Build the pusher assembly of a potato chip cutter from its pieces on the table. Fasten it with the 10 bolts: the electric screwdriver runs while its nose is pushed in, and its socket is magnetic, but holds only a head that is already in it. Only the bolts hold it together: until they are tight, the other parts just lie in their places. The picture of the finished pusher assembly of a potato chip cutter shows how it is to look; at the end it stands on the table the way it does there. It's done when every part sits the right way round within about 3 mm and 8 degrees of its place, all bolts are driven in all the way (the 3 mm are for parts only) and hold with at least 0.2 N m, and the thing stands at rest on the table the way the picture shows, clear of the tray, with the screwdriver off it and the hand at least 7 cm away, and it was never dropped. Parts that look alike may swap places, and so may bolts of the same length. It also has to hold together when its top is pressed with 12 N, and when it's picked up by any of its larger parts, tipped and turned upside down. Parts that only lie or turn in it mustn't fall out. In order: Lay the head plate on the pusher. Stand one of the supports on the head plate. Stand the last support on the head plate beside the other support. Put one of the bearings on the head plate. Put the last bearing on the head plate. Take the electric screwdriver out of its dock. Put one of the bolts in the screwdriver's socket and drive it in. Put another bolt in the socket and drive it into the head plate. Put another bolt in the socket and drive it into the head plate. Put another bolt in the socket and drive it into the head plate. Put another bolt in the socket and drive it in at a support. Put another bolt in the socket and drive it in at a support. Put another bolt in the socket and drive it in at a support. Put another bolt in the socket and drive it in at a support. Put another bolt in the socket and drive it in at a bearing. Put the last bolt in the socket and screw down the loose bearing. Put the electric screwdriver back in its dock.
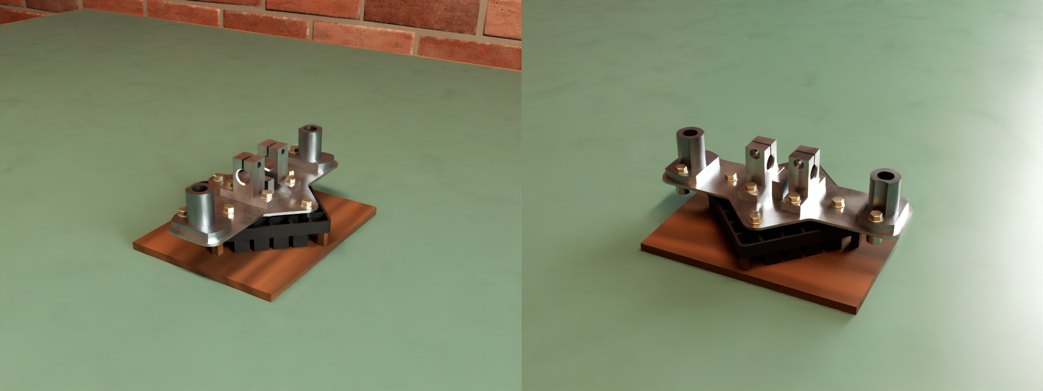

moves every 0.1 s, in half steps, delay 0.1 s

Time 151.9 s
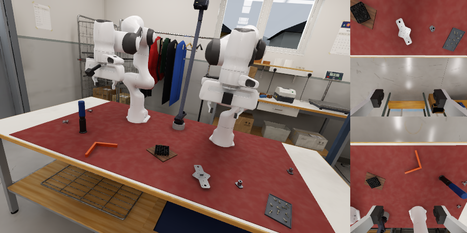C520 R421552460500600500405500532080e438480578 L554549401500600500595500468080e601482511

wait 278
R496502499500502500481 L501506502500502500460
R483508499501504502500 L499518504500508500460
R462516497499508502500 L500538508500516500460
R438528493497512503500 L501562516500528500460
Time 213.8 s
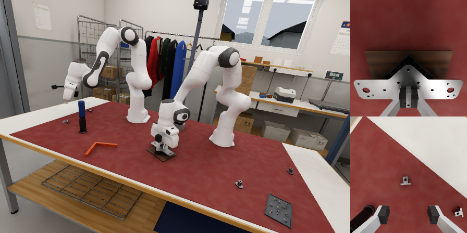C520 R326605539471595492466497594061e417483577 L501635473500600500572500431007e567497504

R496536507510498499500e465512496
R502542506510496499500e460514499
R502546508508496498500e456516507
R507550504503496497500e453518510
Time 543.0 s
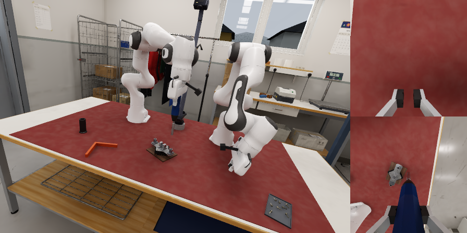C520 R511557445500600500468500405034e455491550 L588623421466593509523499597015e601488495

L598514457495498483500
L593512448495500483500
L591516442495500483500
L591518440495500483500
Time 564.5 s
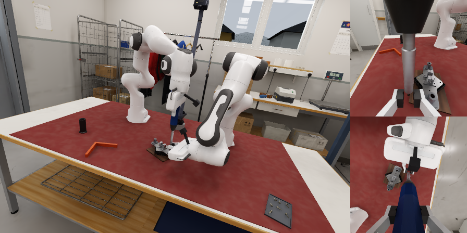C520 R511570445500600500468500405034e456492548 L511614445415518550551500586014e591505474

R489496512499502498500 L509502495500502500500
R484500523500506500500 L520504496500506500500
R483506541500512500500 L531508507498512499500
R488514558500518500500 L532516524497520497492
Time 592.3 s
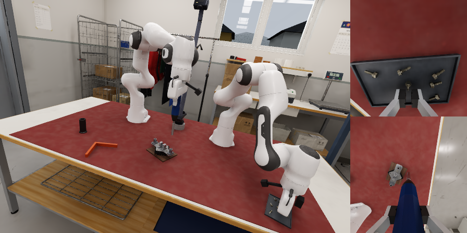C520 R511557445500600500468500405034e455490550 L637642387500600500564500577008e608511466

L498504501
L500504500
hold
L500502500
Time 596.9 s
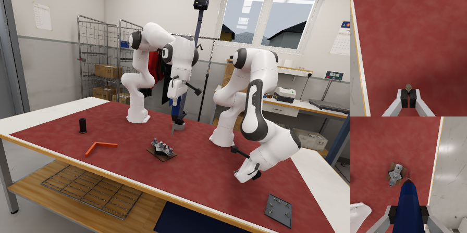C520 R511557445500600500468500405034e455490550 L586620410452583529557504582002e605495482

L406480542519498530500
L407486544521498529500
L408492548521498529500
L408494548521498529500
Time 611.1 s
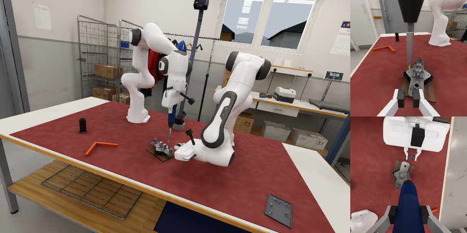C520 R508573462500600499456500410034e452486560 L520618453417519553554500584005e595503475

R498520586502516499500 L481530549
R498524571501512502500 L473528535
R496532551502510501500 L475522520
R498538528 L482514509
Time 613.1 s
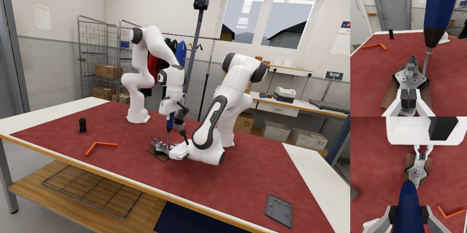C520 R508590480500600500445500417034e450483568 L514625463419520555556500583003e591506473

hold
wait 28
R500500500 L500502500
R500502500 L500504500
R500506500 L500504500
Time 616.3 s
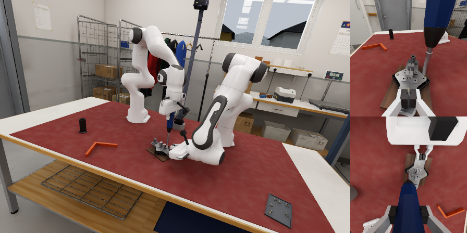C520 R508590480500600500445500417034e450483568 L514625463419520555556500583003e591506473

R500508500 L499504498
R501508502 L501506498
R501504502
L500504500
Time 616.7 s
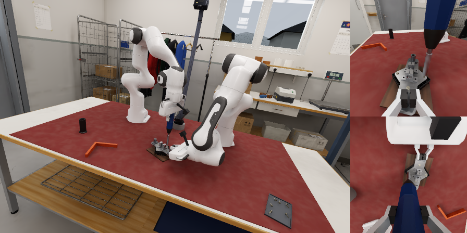C520 R508592481500600500445500417034e451483567 L514626463419520555556500583003e590507472

R500500500 L500504500
hold
L500504500
hold
hold
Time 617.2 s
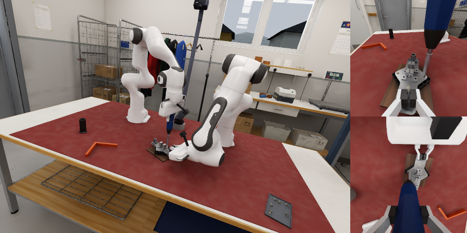C520 R508593481500600500445500417034e451483567 L514627463419520555556500583003e590508472

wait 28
R500502500
R499504498
R499508498
R500508500
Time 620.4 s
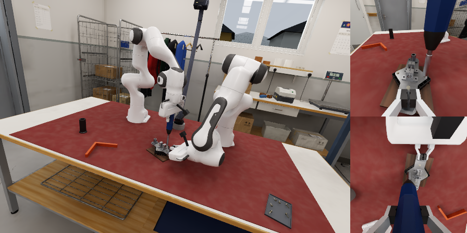C520 R508593480500600500445500417034e451483567 L514627463419520555556500583003e590508472

R500508500
R501510502
R500510500
hold
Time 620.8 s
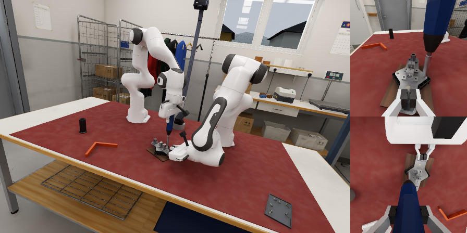C520 R508594480500600501445500417034e451483566 L514627463419520555556500583003e590508472

R500508500
R501508502
R501510502
hold
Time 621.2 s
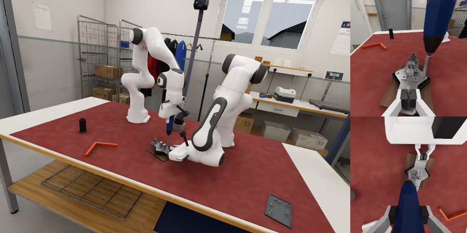C520 R508595480500600501445501417034e451484565 L514627463419520555556500583003e590508472

hold
hold
R501510502
hold
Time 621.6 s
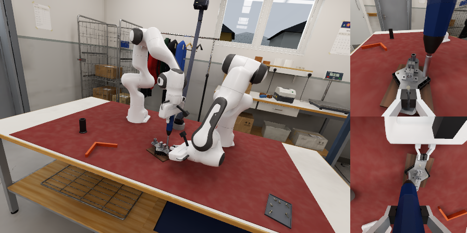C520 R508595480500600501445500417034e451484565 L514627463419520555556500583003e590508472

hold
R499508502
hold
R499510502
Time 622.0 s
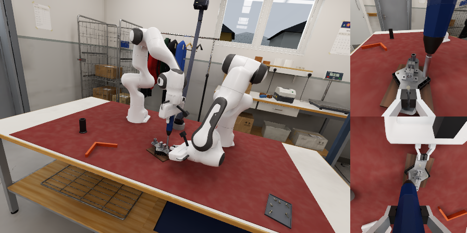C520 R508595480500600500445500417034e452484565 L514627463419520555556500583003e590508472

hold
hold
hold
R498510501
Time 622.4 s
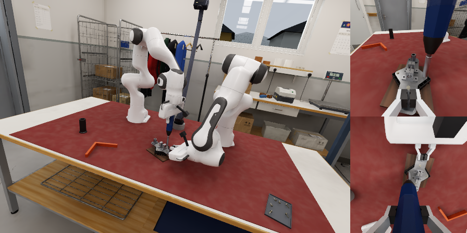C520 R508595481500600500445500417034e451484565 L514627463419520555556500583003e590508472

hold
hold
hold
R500510500
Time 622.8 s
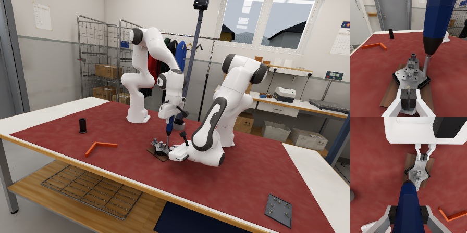C520 R508595480500600501445501417034e452484565 L514627463419520555556500583003e590508472

hold
hold
hold
hold
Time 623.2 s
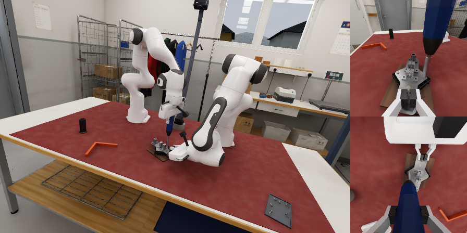C520 R508596480500600501445501417034e452484565 L514627463419520555556500583003e590508472

hold
hold
hold
hold
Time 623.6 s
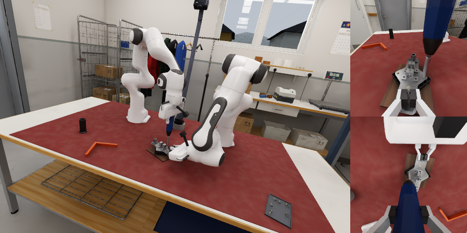C520 R508596480500600501445501417034e452484565 L514627463419520555556500583003e590508472

hold
hold
hold
hold
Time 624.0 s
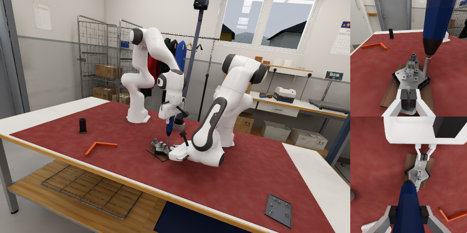C520 R508596480500600501445501417034e452484565 L514627463419520555556500583003e590508472

hold
hold
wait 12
R498506501
R498500501
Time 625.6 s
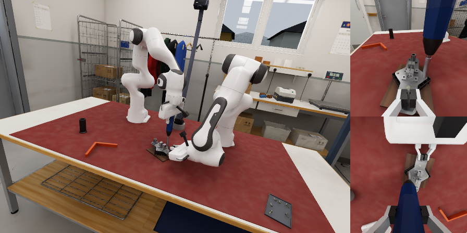C520 R508596480500600501445501417034e452484565 L514627463419520555556500583003e590508472

R501490502
R501478502
R502456499
R503432497
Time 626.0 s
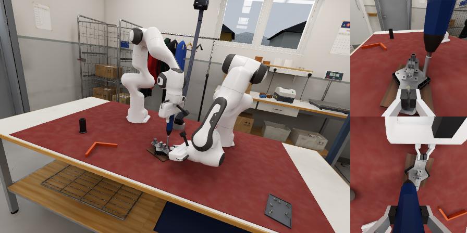C520 R508593481500600500445500417034e451483566 L514627463419520555556500583003e590508472

R506424486500498500500 L502500499
R509422466500494500500 L504494499
R510428441500490500500 L512482492
R512436419500488500500 L522468483
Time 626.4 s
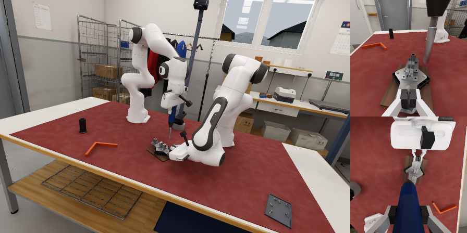C520 R509578476500600500448500415034e449482570 L515626462419520555556500583003e591507472

R511442411500484500500 L537464470492500500500
R509440410500480500500 L548468463482504503512
R504438413498480501500 L551478454467508508500
R500442421498482501500 L549488446451514510500
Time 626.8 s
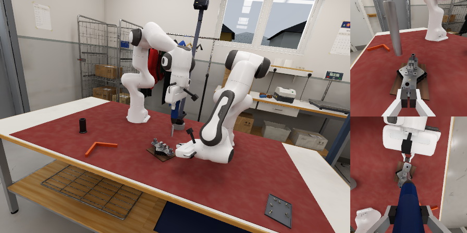C520 R511567460500600501457501410034e452486560 L522620457419523554557506582003e595502477

R499456440500486500500e517520464 L549496446439522512500
R498472459500490500500 L551500446431526512500
R500486477 L554502451428530511500
L559500453428534511500
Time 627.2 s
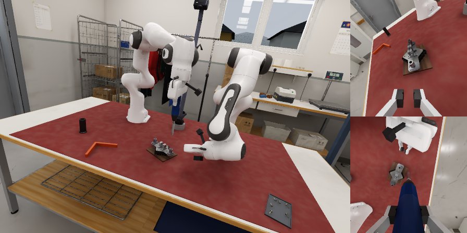C520 R511557446500600501468501405034e455490551 L534618445425542551566547558015e598498480

L568502461429538508500
L574502468431542508500
L579502477433546505500
R502496499 L580502483437548504500
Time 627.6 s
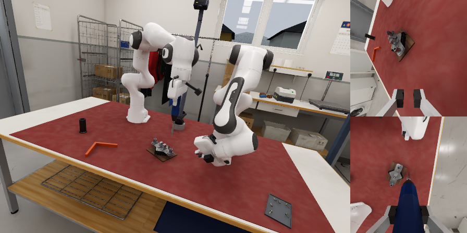C520 R511557445500600500468500405034e455490551 L547618438434560545571569513015e601493486

L580504487440552503500
R500498500 L579506485442556502500
L578508475444558502500
L575510463449560503500
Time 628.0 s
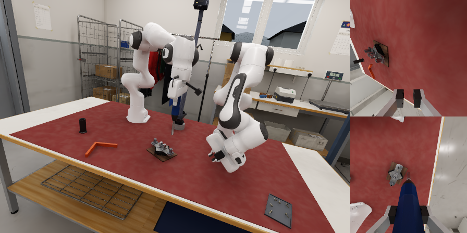C520 R511557445500600501468500405034e456490550 L566619434449579535560562449015e603489493

L572512456454564505500
L571514452456566505500
L574516460457568504500
L573518472461568503500
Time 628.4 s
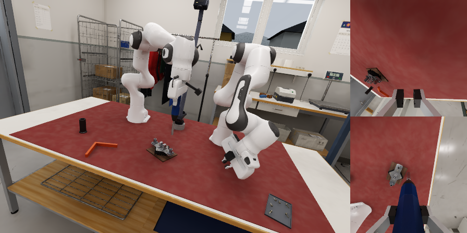C520 R511557445500600500468500405034e455490551 L582622425460588527523538410015e606489492

L576516482463570502500
L577514486465570502500
L577514486466572499500
L576516482468572499500
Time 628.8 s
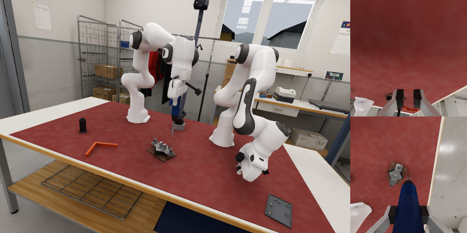C520 R511557445500600500468500405034e456490551 L596624421469593521478515404015e610490490

L574518476472572498500
L575518472474574495500
L572514468476574495500
L571512467475574493500
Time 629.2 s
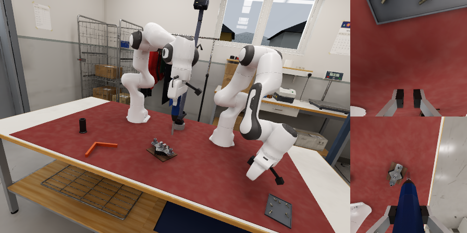C520 R511557445500600500468500405034e455490551 L614628416482597513425495434015e614492488

L571514467479576492500
L574516468480576489500
L570514469485572490500
L563512473486564489500
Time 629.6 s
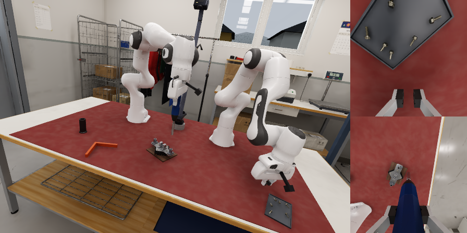C520 R511557445500600500468500405034e455490551 L630631409493600505401494486015e620495484

L548508478489550491500
L531508487494534493500
L516504491497516497500
L505502496499504498500
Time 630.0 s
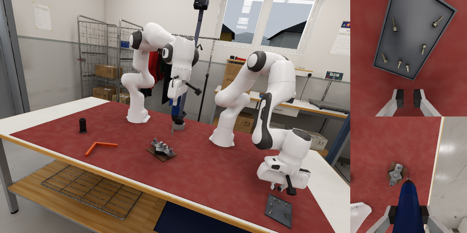C520 R511557445500600500468500405034e455490551 L638633405499600501402499521015e624498482

hold
L498500501
hold
hold
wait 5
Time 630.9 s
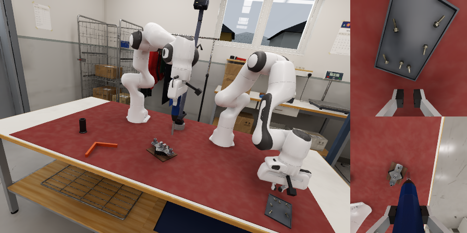C520 R511557445500600500468500405034e456490551 L639633405500600501402500521015e624498481

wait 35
L499504498500504500495e510504499
L498516494500510500500
L495528491500516500500e520520482
L494536487500520500500
L497532488498516501500e527526479
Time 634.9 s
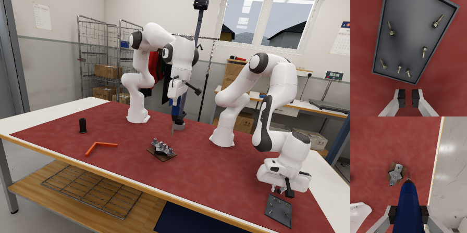C520 R511557445500600500468500405034e455490551 L638636404500600501404500527010e627500479

L498524492
L501516498500502500500e519512494
L499510498
L502508501
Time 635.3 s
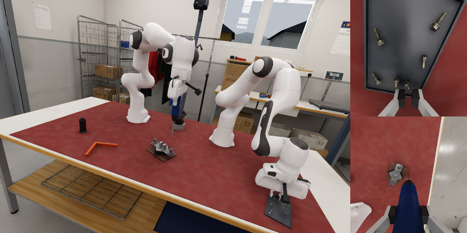C520 R511557445500600500468500405034e455490551 L638642402500600501406500535010e631504476

L500506500e513506500
L500506500
Le515504502
hold
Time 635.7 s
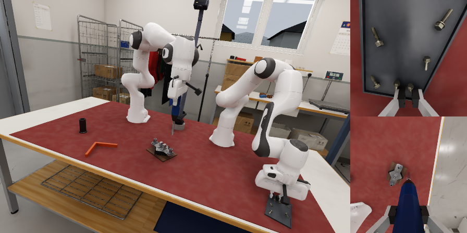C520 R511557445500600500468500405034e456490551 L638643402500600501406500534010e633506476

hold
L500502500e511502503
L502502501500500500490
hold
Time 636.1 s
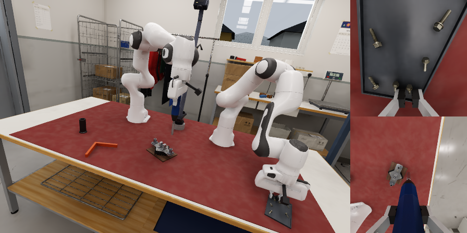C520 R511557445500600500468500405034e455490551 L638643402500600501406500534010e635506476

hold
L500500500
hold
hold
hold
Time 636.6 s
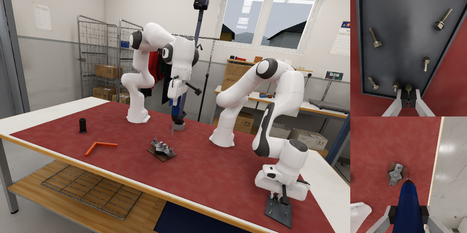C520 R511557445500600500468500405034e456490551 L638643402500600501406500535002e636506476

L500498500
L500492500
L501472502
L501454502
L500452500
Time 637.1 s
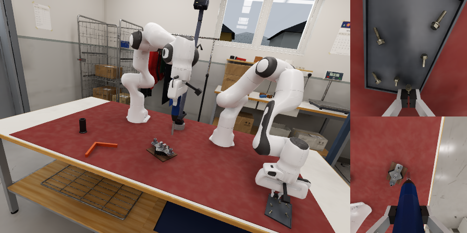C520 R511557445500600501468500405034e456490551 L638640402500600501406500534002e635505478

L500464500
L500480500
hold
hold
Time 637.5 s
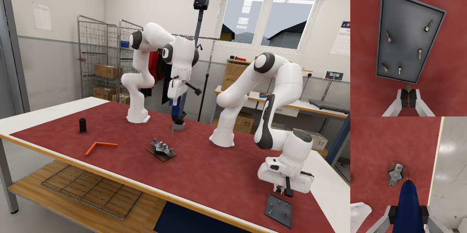C520 R511557445500600500468500405034e456490550 L638633402500600500406500535002e634500483

hold
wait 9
L498500501501496502500
L490498503501488504500
L479494506504474505500
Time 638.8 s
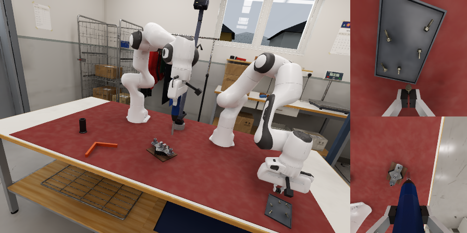C520 R511557445500600500468500405034e455490551 L637633402499600501405499532002e634500482

L465490510507458508500
L456488515511444509500
L449488517515434510500
L445486518518428511500
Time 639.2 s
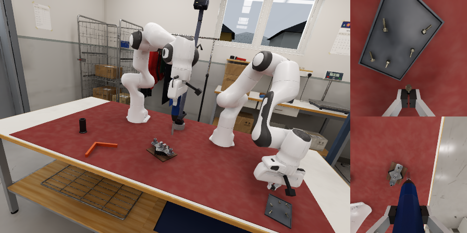C520 R511557445500600500468500405034e456490550 L631632404493600505400493504002e632498484

L443486519520428511500
L442484517522428510500
L441486517525430507500
L443486519527430507500
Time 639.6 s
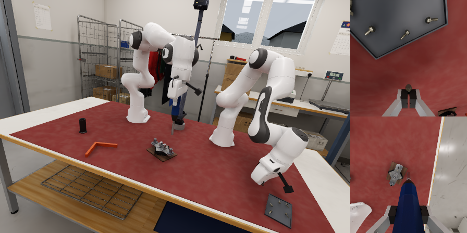C520 R511557445500600500468500405034e456490550 L619629408481598512414489451002e627496485

L442488521529430506500
L444486521530432504500
L444484521532432503500
L444484521536432502500
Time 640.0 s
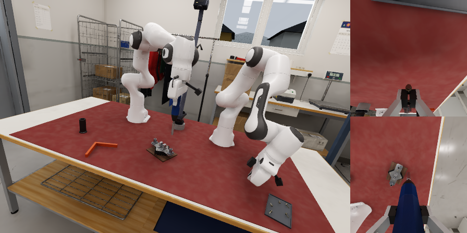C520 R511557445500600500468500405034e456490551 L605625413468593520457504410002e623494486

L443486519538434501500
L441484517539436499500
L442482517541438496500
L443482519543438496500
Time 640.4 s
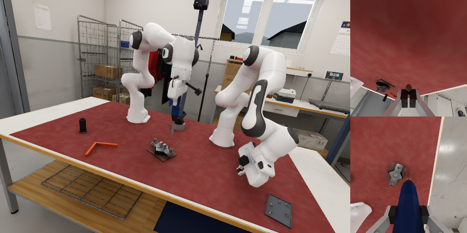C520 R511557445500600500468500405034e456490551 L593622417457586526505532405002e619493486

L444484521545440497500
L442484521546442495500
L441486519548442494500
L436488517552444493500
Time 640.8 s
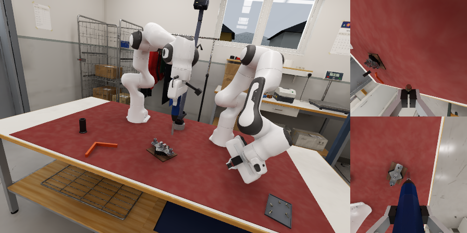C520 R511557445500600500468500405034e455490551 L580618421447578533545559433002e616493487

L433492513555446494500
L425494514557450494500
L421494515557452496500
L417494524559456495500
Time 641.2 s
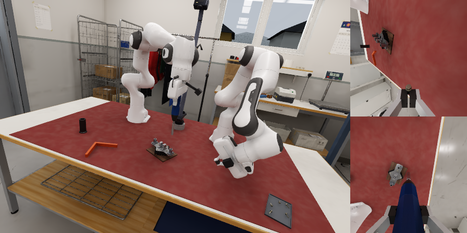C520 R511557445500600500468500405034e456490551 L565617423436566539566573484002e614494484

L418494532563458494500
L417494537565460493500
L420494538567464493500
L421494536569468492500
